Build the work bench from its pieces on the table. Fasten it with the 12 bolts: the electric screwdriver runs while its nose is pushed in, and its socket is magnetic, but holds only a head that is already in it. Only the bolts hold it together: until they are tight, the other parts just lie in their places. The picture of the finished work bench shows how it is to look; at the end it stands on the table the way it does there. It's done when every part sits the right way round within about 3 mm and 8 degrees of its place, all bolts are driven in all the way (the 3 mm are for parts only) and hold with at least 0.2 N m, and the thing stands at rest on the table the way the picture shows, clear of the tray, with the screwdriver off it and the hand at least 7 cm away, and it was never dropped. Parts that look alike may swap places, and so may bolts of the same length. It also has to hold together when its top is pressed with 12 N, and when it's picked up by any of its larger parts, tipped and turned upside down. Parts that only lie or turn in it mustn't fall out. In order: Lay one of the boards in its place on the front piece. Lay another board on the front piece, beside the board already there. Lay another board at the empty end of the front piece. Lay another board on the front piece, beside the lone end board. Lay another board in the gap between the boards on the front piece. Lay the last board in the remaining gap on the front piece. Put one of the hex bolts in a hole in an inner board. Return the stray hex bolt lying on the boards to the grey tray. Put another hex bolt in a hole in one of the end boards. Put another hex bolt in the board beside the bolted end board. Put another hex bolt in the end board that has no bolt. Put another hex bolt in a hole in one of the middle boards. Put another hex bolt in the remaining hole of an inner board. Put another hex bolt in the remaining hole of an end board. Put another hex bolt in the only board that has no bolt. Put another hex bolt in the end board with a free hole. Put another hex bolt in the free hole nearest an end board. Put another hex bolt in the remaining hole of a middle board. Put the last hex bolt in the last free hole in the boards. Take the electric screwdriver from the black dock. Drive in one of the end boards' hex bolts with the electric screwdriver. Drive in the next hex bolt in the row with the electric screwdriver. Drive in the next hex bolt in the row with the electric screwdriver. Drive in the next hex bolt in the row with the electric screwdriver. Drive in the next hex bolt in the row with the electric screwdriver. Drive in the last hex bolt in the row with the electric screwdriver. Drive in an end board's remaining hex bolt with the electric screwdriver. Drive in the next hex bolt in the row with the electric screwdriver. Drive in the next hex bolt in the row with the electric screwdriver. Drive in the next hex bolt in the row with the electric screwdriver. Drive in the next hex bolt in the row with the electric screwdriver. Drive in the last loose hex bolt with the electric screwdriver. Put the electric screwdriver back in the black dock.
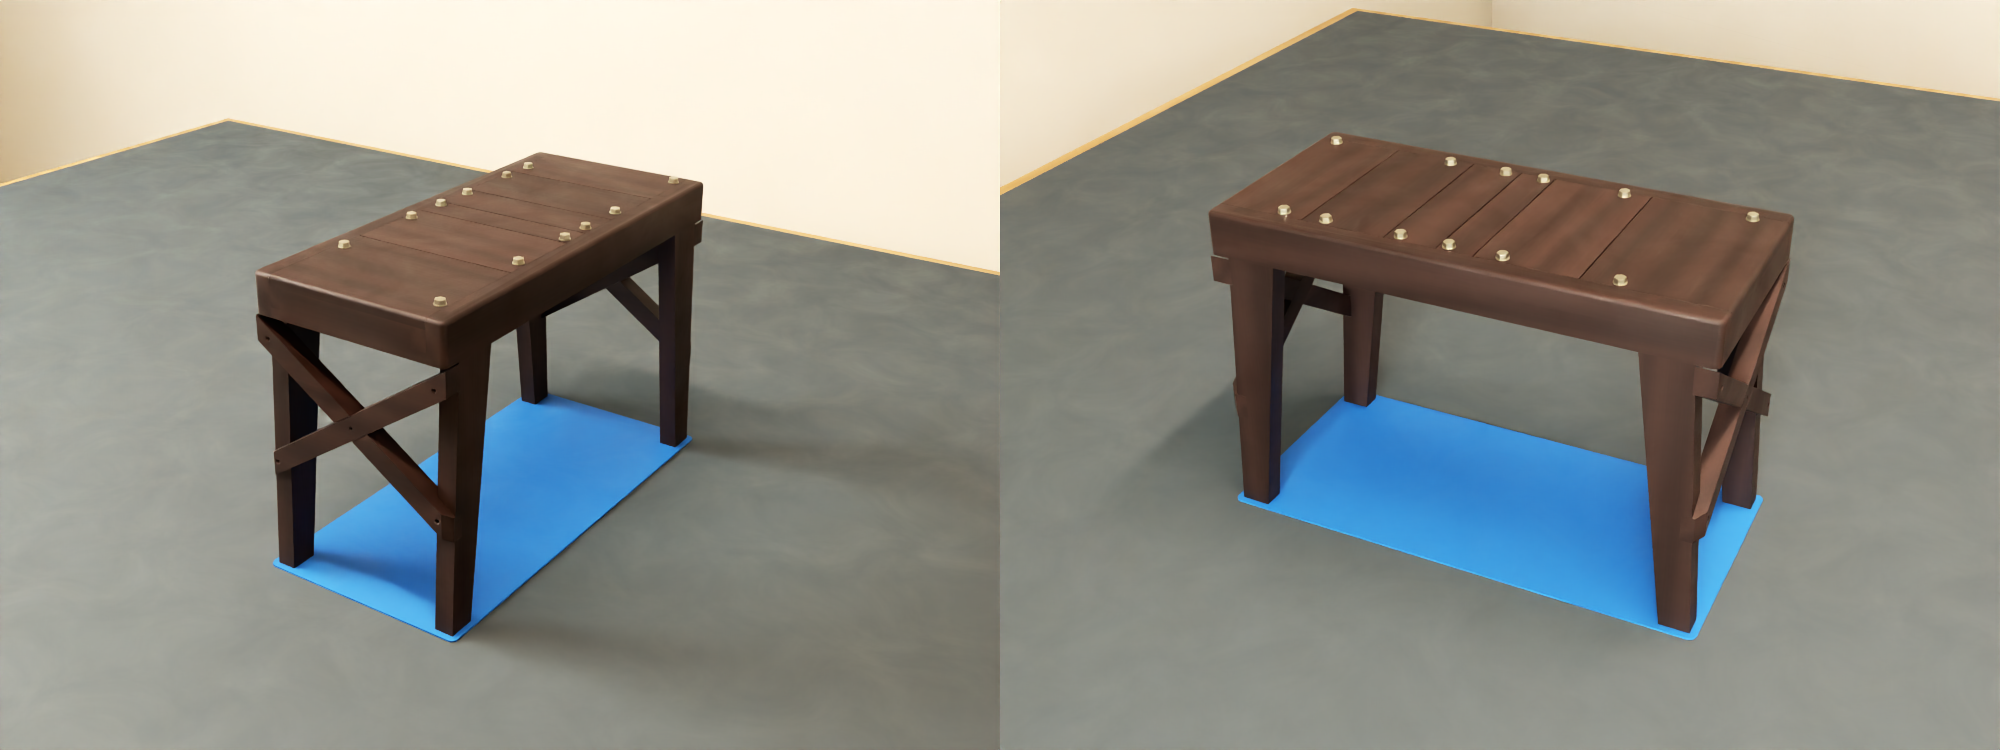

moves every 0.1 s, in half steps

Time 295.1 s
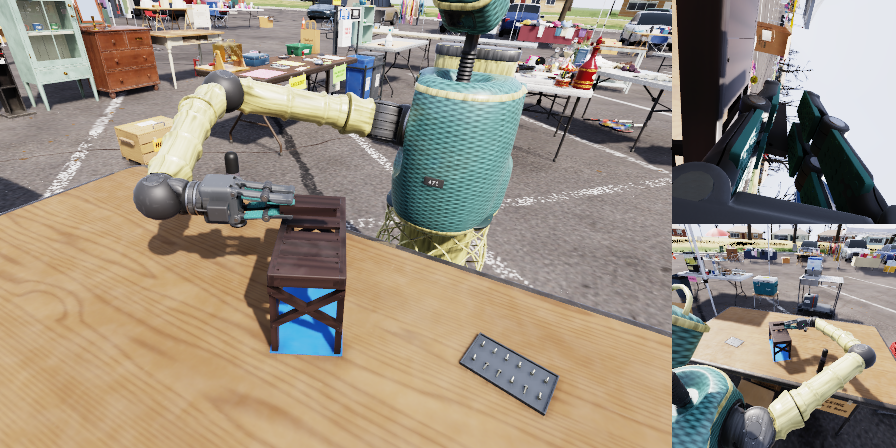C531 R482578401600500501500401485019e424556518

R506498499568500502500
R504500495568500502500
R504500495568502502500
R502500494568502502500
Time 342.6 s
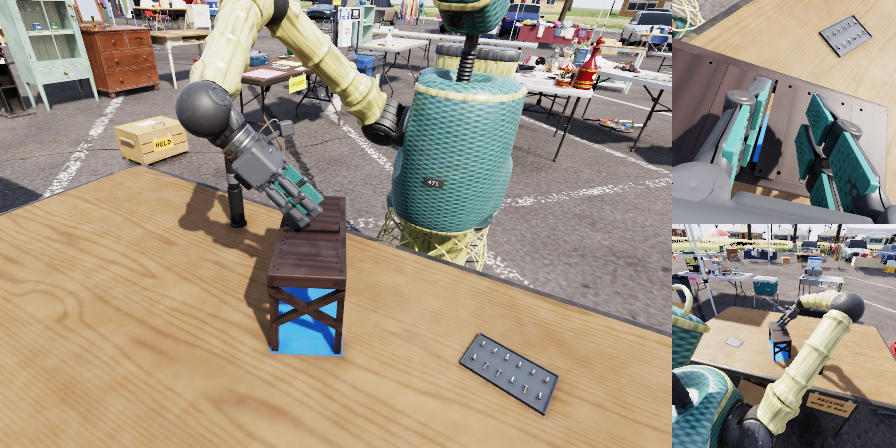C531 R493577396565576501501500400035e461496509

R517494501499500567500
R517494501499500564500
R518494500499500557500
R520494498499500551500
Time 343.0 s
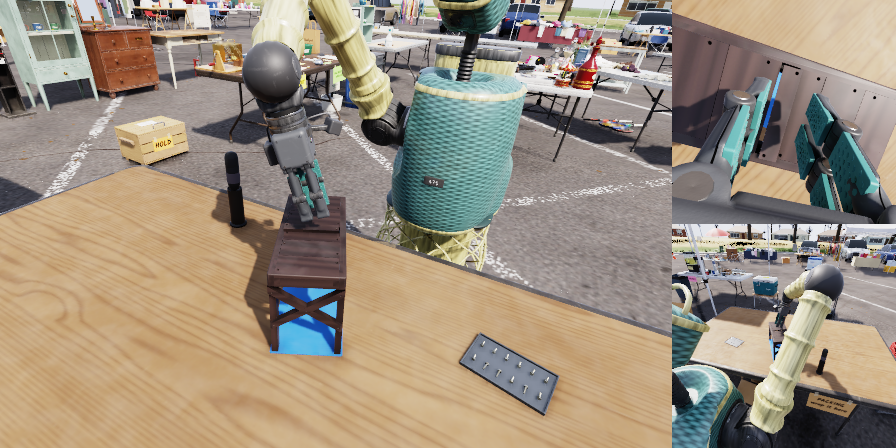C531 R496576396524597500501500400035e488476508

R518500500499500541500
R517508501502500533500e588472485
R513520500502500520500
R508526499
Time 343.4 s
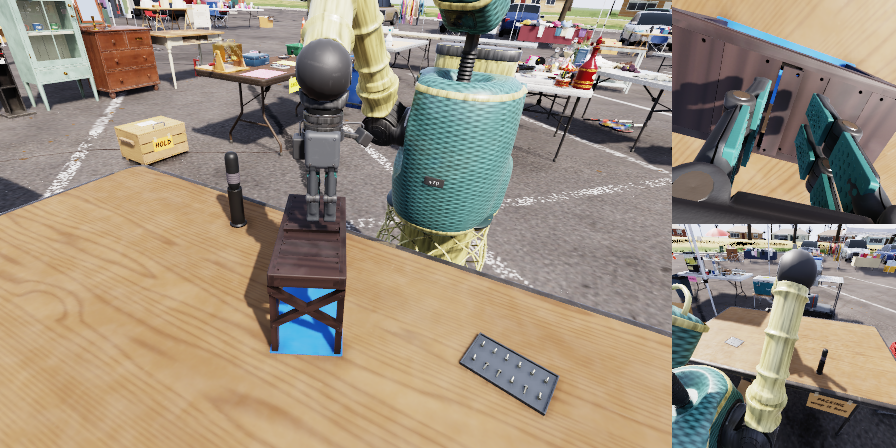C531 R500577396500600500501500400035e506470505

R503524500
R500518500
R502510501
hold
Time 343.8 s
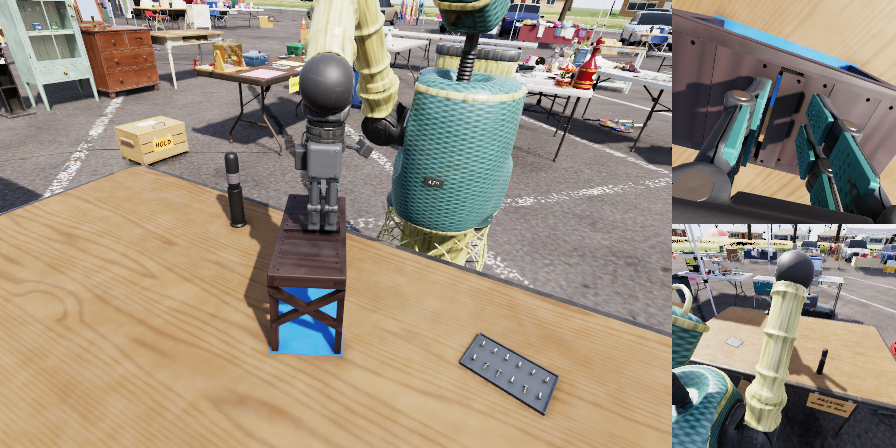C531 R500582396500600500501500400035e506470503

hold
hold
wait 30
R500502500
R498510499
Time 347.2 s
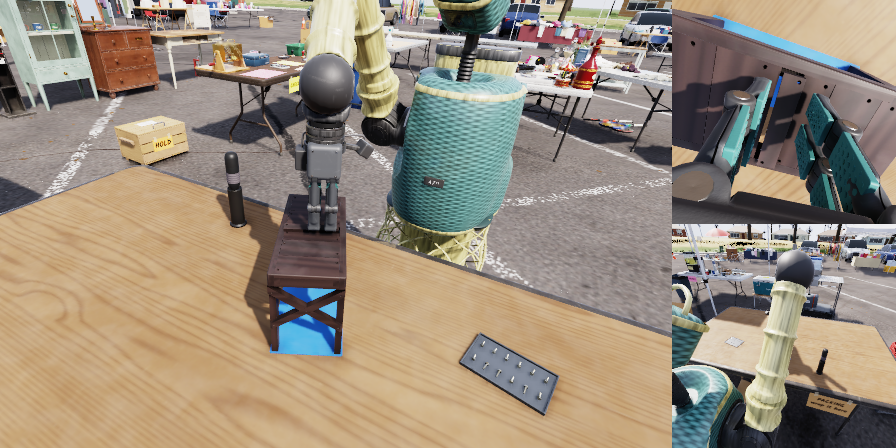C531 R500582396500600500501500400035e506470503

R498516499
R500518500
R502512501
hold
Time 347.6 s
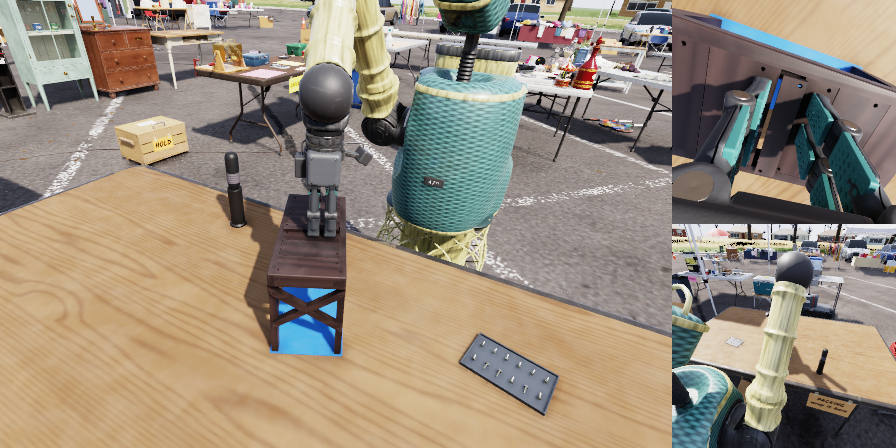C531 R500585396500600500501500400035e506471502

R500502500
R500500500500500500465
hold
hold
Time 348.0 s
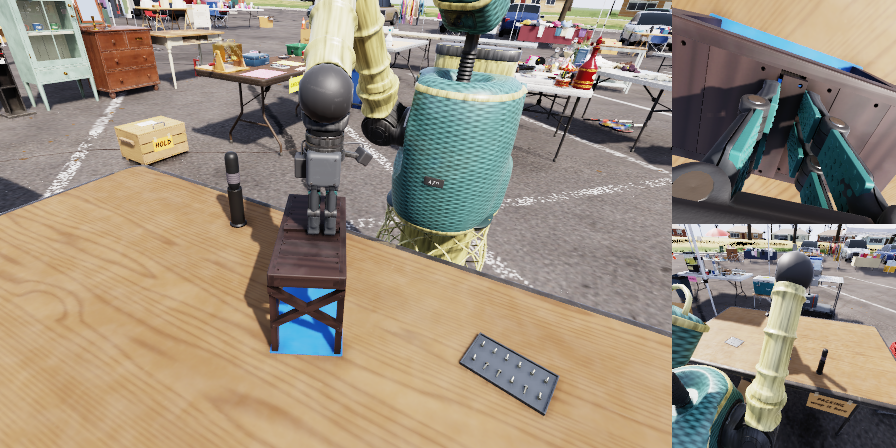C531 R500585396500600500501500400019e506471502

hold
hold
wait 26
R500494500
R500486500
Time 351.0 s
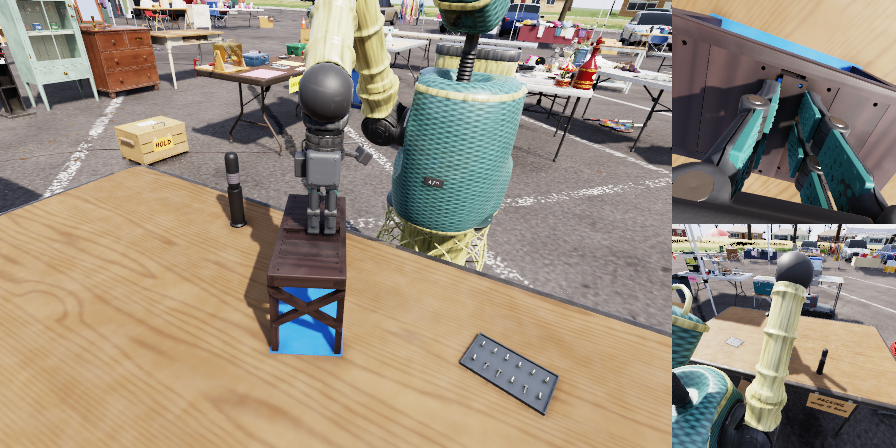C531 R500584396500600500501500400019e506471502

R500480500500492500500
R497476500500480500500
R492482501499464502500e464506515
R492490501499448502500
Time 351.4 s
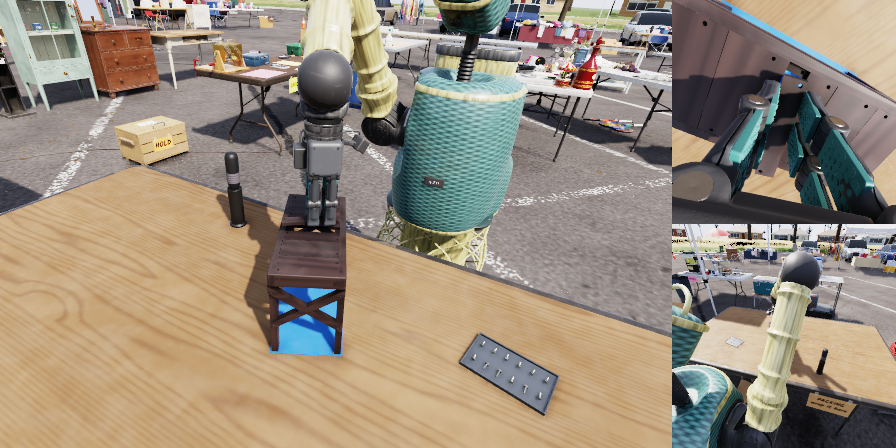C531 R499580396499600500521500402019e503471505

R492498501502438501500
R493500499502432501500e442522507
R493500499502430501500
R493500502502430501500
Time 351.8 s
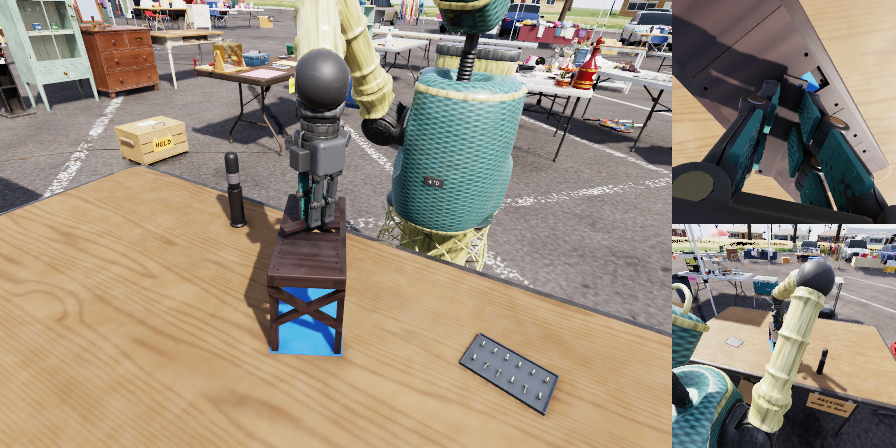C531 R497580396498600500567502425019e491475506

R494502501502432501500e447528508
R496500499502432501500
R494500501502430501500
R496498502502430501500e454528506
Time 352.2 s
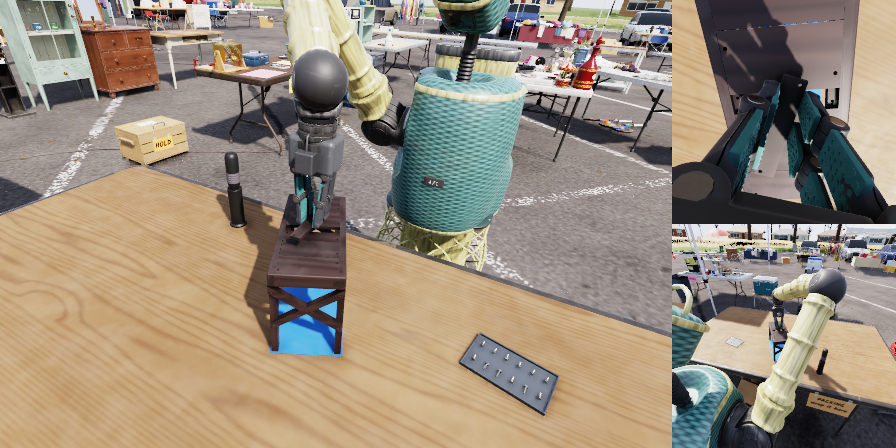C531 R495580396497600500593503463019e480481508

R497498500502432501500
R494500501502432501500
R494500501502430501500e459530502
R497498500503430503500
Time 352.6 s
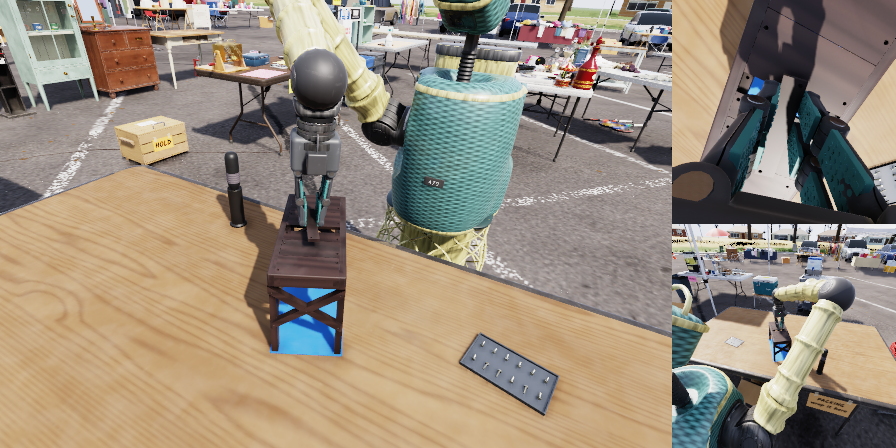C531 R494580396496600500598504521019e471487509

R496498499504432501500
R497498500504432501500e463530501
R496498502503430503500
R493498502503430503500
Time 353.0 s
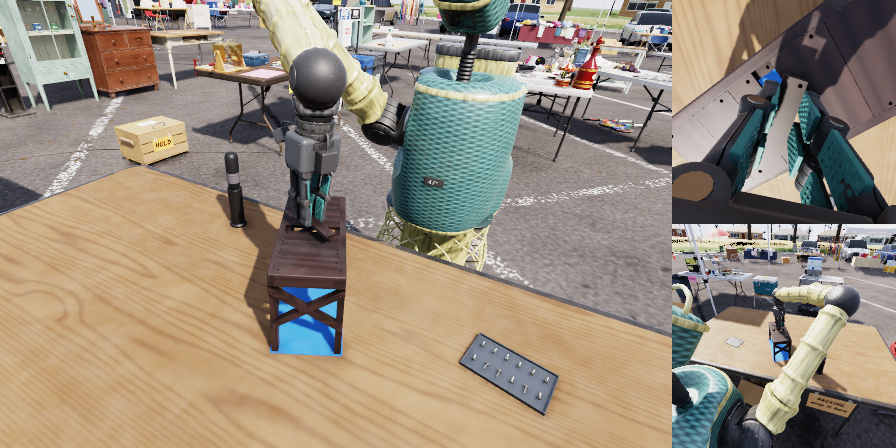C531 R493580396494600500574504567019e464493508

R496498499504430501500e469530500
R496496499504430501500
R493498502504432501500
R493498502504434501500e473526501
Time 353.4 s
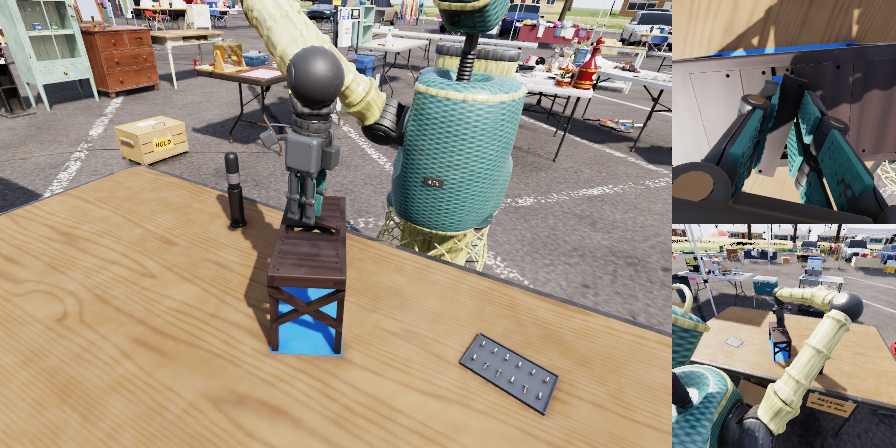C531 R492579397494600500531502595019e458499508

R494500501504442501500
R493504499503454500500
R494508501502470501500
R499514502
